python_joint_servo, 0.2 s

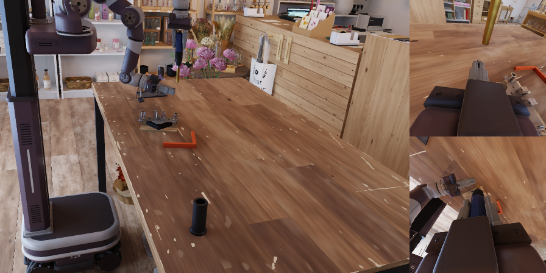R joints -16 32 22 77 1 47 -45, 508 -60 1097, 1 2 -100, 87 -50 0, 34. L joints -28 85 27 81 -2 -91 -1, 488 -45 880, 85 -49 -22, -50 -87 -1, 3. Torso joints 854. Base. Camera -26 -1707 1426, 35 84 -40, 93 -36 7
right.servo_j([-0.276, 0.563, 0.388, 1.346, 0.020, 0.826, -0.787])
right.gripper.move(0.034)
left.servo_j([-0.489, 1.481, 0.469, 1.415, -0.038, -1.585, -0.020])
left.gripper.move(0.003)
torso.move(0.854)
base.move(0.000, 0.000, 0.000)

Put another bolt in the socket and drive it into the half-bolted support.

right.servo_j([-0.275, 0.561, 0.387, 1.347, 0.024, 0.828, -0.791])
right.gripper.move(0.024)
left.servo_j([-0.527, 1.482, 0.455, 1.395, -0.014, -1.570, -0.003])
left.gripper.move(0.000)
